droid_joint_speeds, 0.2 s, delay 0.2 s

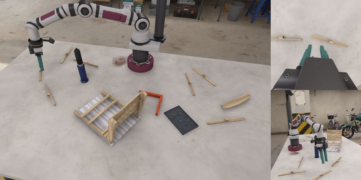R joints 67 66 44 -15 72 -41, 245 -542 79, 12 -11 -99, -75 -67 -1, 30. Camera 993 191 765, -69 -16 -70, -22 98 -1

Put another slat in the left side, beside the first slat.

[0.13, 0.24, -0.32, 0.02, -0.05, 0.16, 0.62]
